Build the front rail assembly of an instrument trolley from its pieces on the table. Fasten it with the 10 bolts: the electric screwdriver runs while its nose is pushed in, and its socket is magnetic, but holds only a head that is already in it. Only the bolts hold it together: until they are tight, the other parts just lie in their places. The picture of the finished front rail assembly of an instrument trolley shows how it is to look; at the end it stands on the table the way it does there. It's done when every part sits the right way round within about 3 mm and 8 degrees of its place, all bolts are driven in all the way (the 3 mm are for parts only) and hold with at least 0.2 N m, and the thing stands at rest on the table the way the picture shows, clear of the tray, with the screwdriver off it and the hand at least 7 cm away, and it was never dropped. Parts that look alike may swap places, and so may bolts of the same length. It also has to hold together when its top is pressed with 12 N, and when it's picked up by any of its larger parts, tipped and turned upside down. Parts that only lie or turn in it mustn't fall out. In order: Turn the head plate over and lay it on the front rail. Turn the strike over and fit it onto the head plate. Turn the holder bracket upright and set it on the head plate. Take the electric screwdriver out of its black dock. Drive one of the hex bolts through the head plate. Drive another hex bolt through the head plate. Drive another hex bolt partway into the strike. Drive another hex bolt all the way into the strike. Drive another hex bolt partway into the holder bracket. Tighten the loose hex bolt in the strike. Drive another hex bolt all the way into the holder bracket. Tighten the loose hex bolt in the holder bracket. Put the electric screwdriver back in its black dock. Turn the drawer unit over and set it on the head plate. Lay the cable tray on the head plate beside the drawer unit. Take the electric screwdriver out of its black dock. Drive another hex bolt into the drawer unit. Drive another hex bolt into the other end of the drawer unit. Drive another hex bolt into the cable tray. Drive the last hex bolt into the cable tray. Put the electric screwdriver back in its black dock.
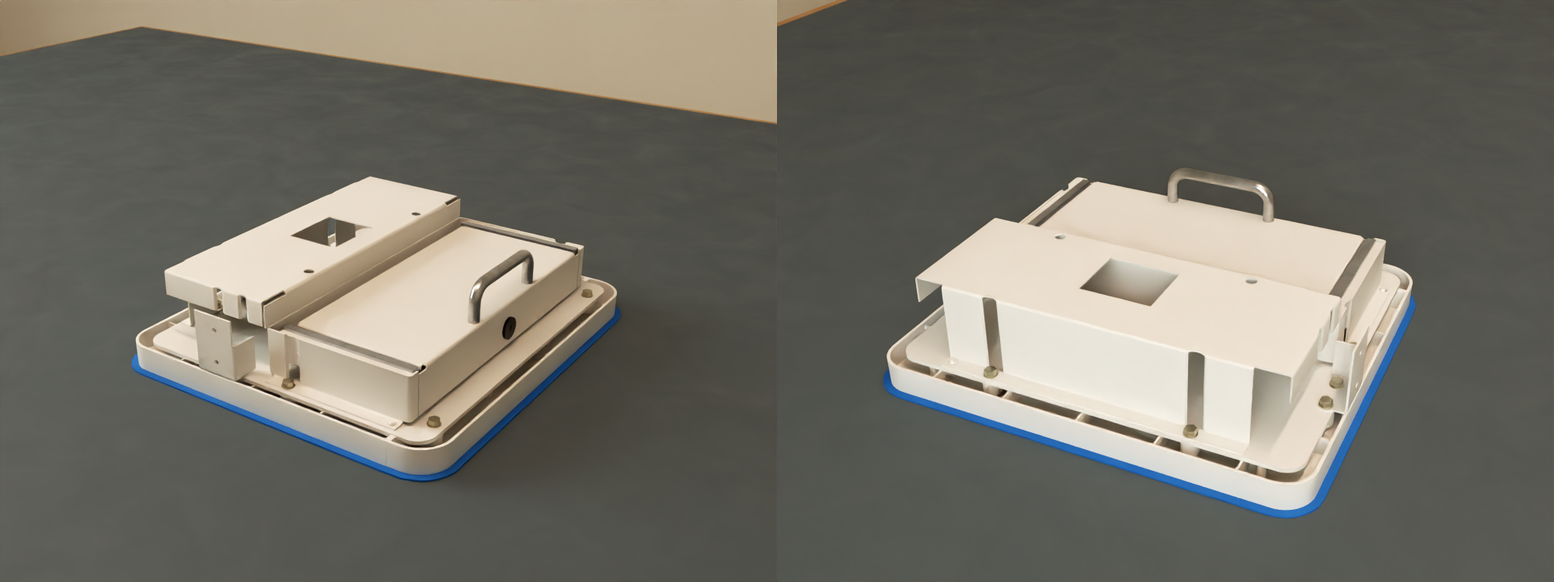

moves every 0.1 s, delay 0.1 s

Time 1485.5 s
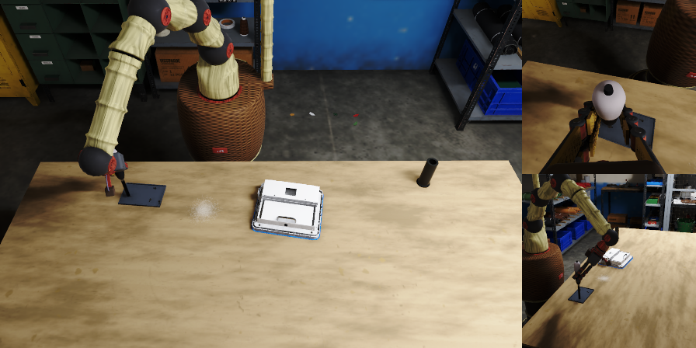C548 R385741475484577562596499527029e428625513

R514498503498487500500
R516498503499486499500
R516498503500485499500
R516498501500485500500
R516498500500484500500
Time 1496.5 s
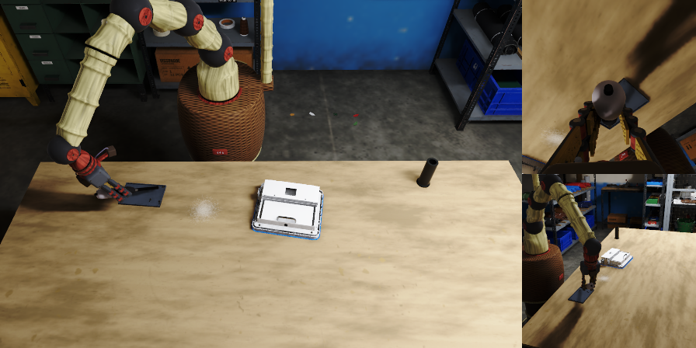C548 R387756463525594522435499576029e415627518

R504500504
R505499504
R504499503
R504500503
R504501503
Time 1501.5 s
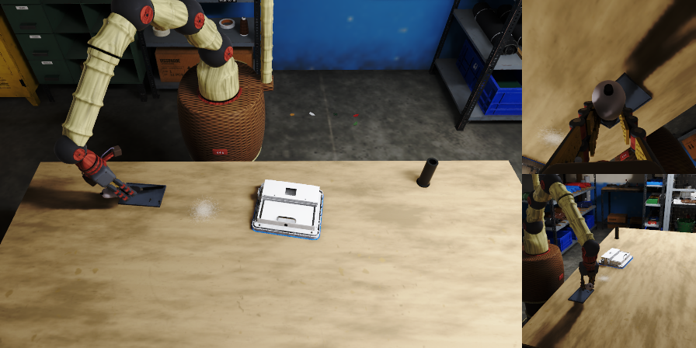C548 R390759465525594522436500577029e415627519

hold
hold
R500498502
R499498501
R498496500
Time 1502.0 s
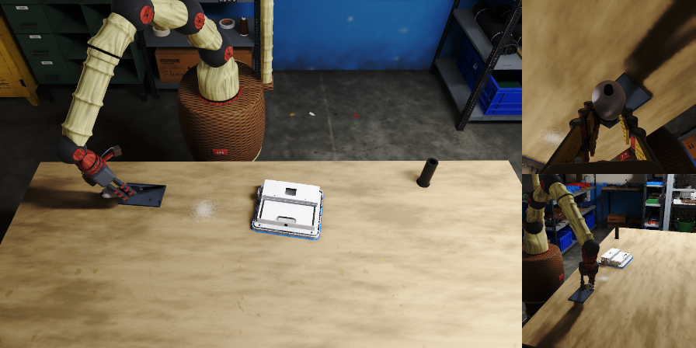C548 R390758466526594522436499577029e415627519

R497494498
R496493496
R495492495
R495493496
hold
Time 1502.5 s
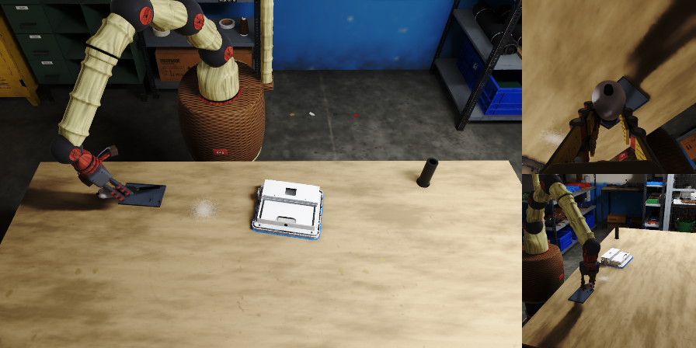C548 R387757464525594522435499576029e415627519

hold
hold
hold
hold
hold
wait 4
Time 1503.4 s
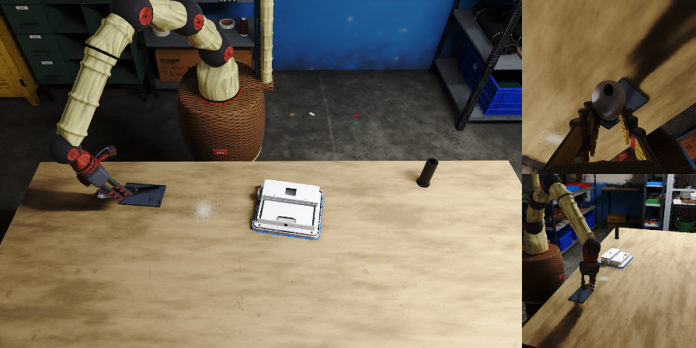C548 R387756463525594522435499576029e414627519

hold
hold
hold
hold
hold
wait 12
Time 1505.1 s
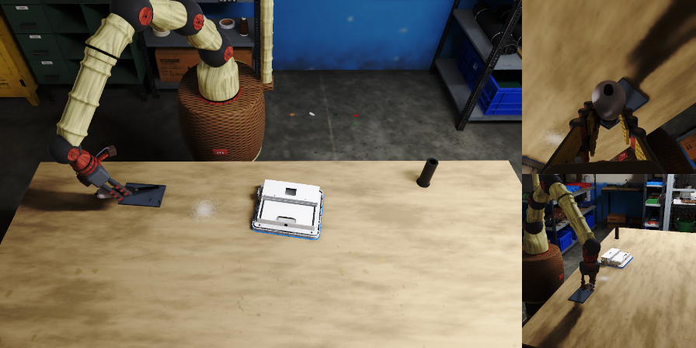C548 R387756463525594522435499576029e414627519

hold
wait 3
R501497501
R506491499499498499500
R513485496497494498500
R526484491493487495500
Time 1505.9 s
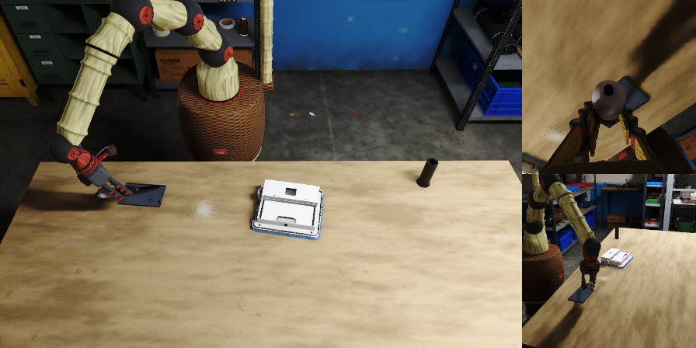C548 R388755463525594522433501575029e415627519

R541488486490481491500
R550489484487477490500
R554488485485475490500
R555485488484475490500
R555483489484476490500
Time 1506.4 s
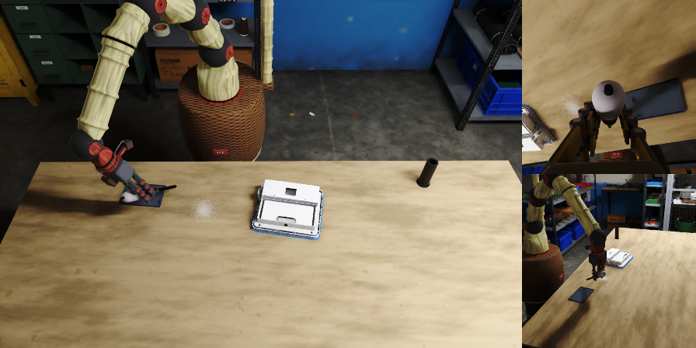C548 R412749456533594513412525541029e425620521

R554482491484476490500
R555483494484475491500
R555483496483475492500
R556482498482476493500
R555480500481476493500
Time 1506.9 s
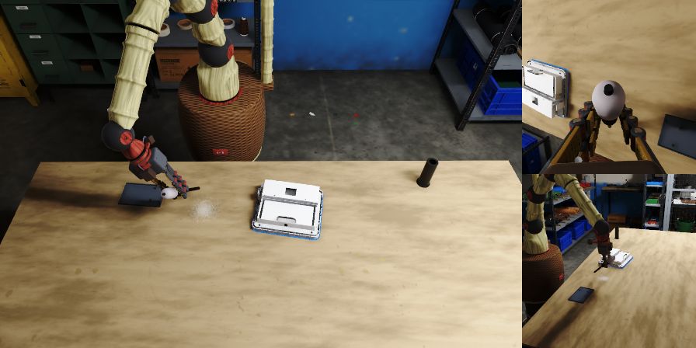C548 R441741452543590503411543489029e437613526

R554479502481476493500
R553479505480476494500
R553479508479475495500
R552480512478475495500
R551482515477475495500
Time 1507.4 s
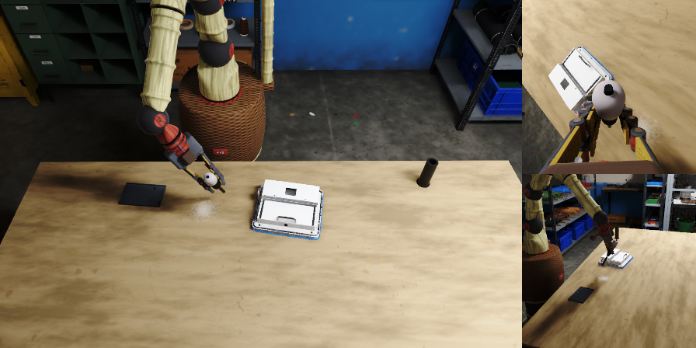C548 R470732455553584492432537437029e448605537

R550484518476475496500
R548486519476476497500
R542494519478479498500
R533505517481482499500
R519515511488489499500
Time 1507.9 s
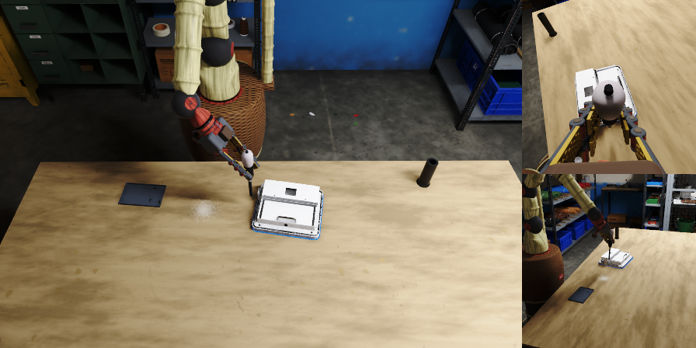C548 R495727464562576483468506406029e456601551

R506518505
R500513501
hold
R499498502
hold
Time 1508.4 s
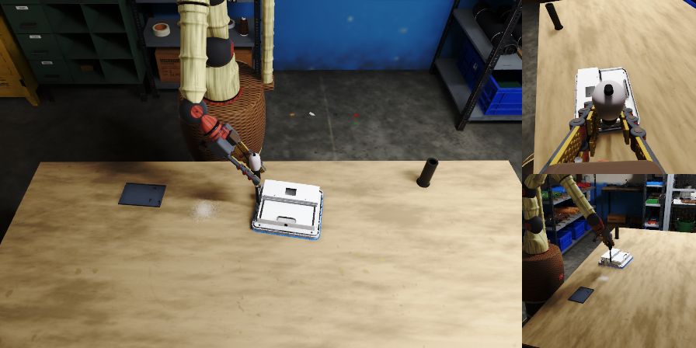C548 R498734465564574482474499403029e457604549

hold
hold
hold
hold
hold
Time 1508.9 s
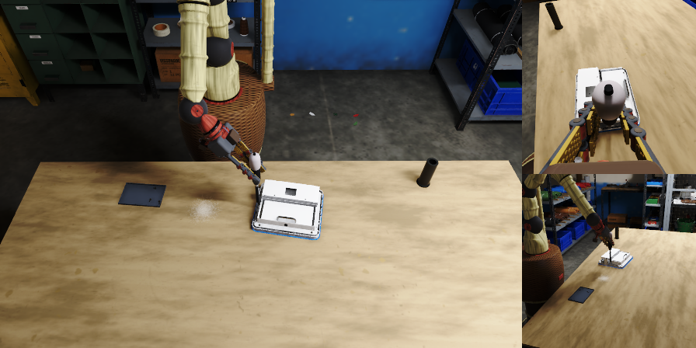C548 R498734466564574482474499404029e457604549

hold
hold
hold
hold
hold
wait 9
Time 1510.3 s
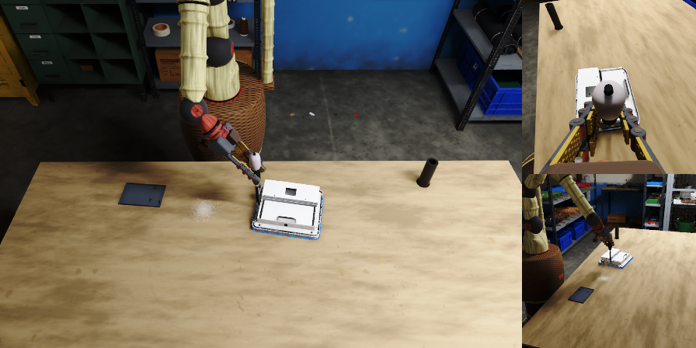C548 R498734466564574482474499404029e457604549

hold
hold
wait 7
R500498500
R502500499
R504502498
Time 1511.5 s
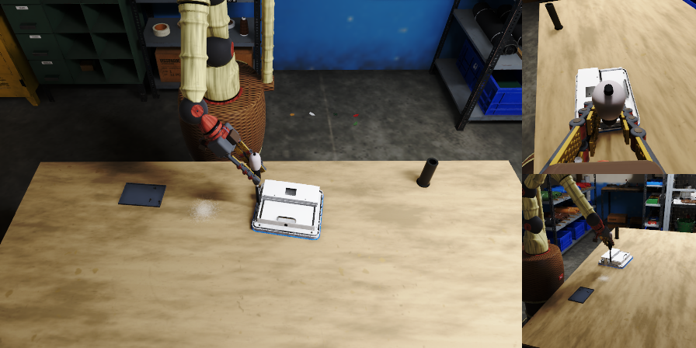C548 R499734465564574482474499404029e458604549

R503503499
R501501500
hold
hold
R499498501
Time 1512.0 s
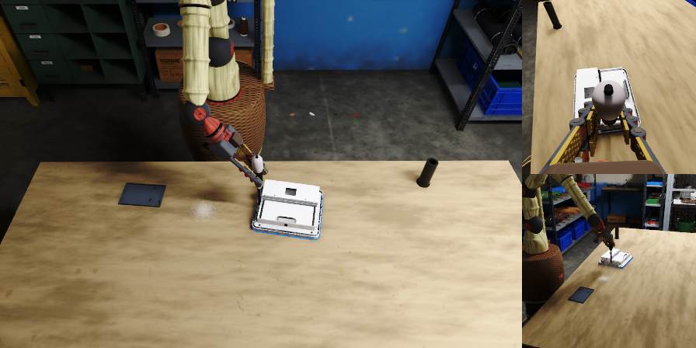C548 R500736465564575482474499404029e458605547

hold
hold
hold
hold
hold
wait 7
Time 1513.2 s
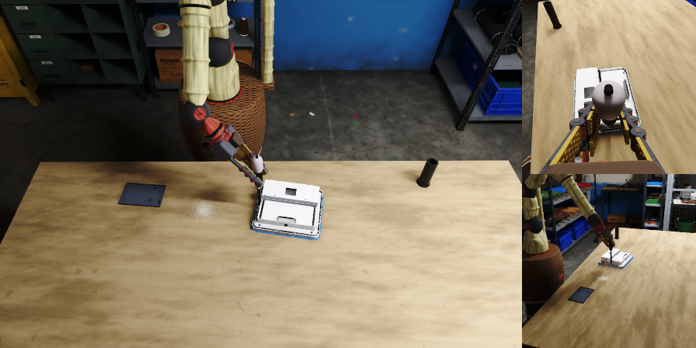C548 R500736465564575482474499404029e458605547

hold
hold
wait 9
R499499501
R499500501
R499501501
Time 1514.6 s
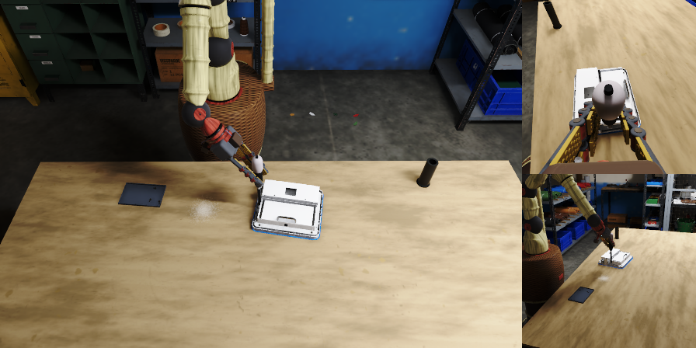C548 R500736465564575482474499404029e458605547

R499501501
R499497501
hold
hold
hold
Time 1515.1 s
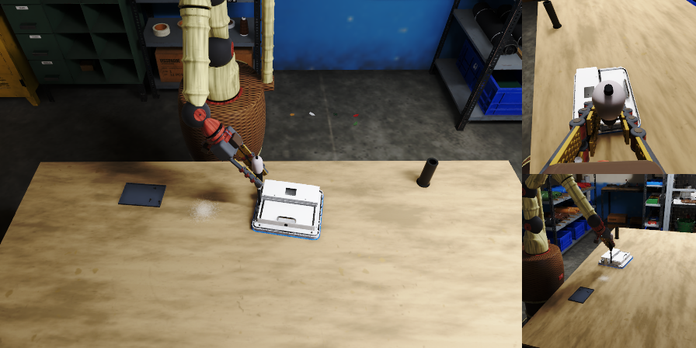C548 R500736465564575482474499404029e458605547

R499498501
hold
hold
hold
hold
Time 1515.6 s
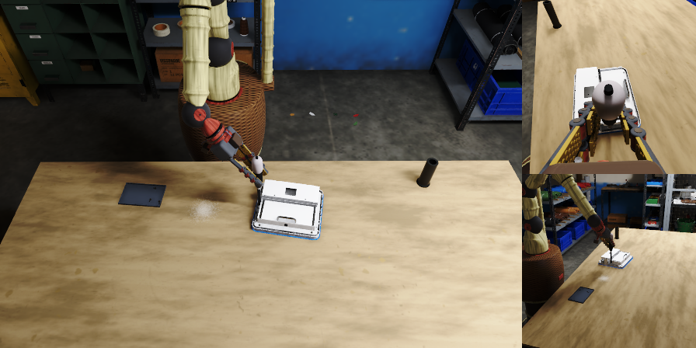C548 R500736465564575482474499404029e458606547

hold
hold
hold
hold
hold
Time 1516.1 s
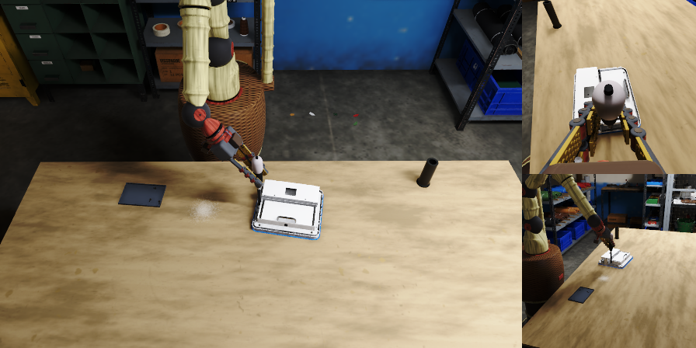C548 R500736465564575482474499404029e458606547

hold
hold
hold
hold
hold
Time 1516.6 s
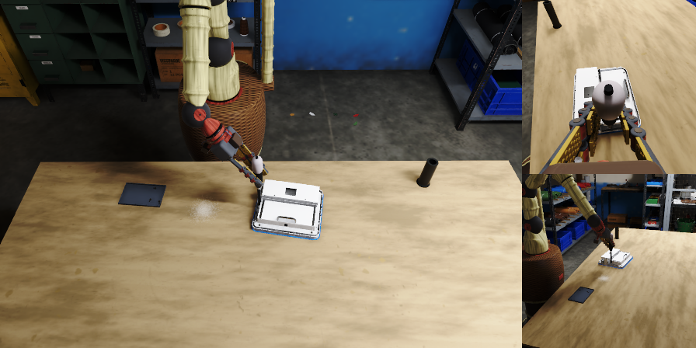C548 R500736465564575482474499404029e458606547

hold
hold
hold
hold
hold
hold
